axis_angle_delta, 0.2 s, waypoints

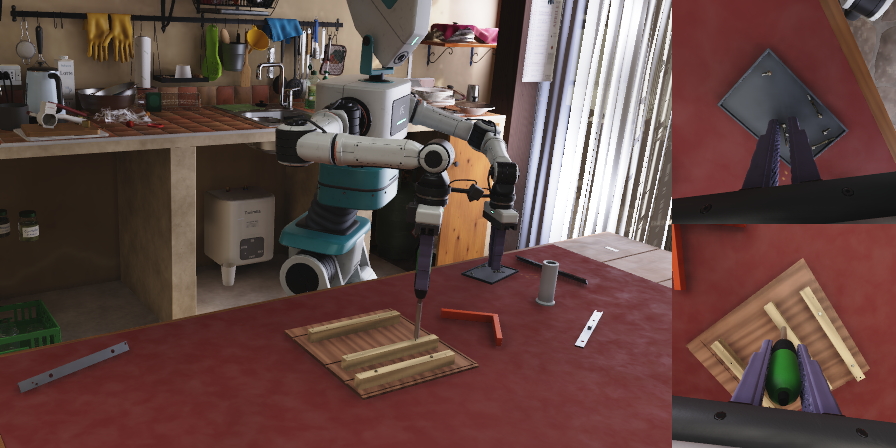R 349 -573 168, -1 0 -100, 12 -99 0, 30. L 445 -2 29, 1 1 -100, -49 87 0, 12. Base. Camera 589 -1949 702, -29 91 -29, 95 31 5

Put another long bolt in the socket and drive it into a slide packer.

right position: 0.0 0.0 -0.3; gripper: 0.0
left position: 0.1 -0.1 0.0; rotation: -0.86 0.37 0.35 0.8; gripper: 1.1
base: -0.1 0.0 0.0
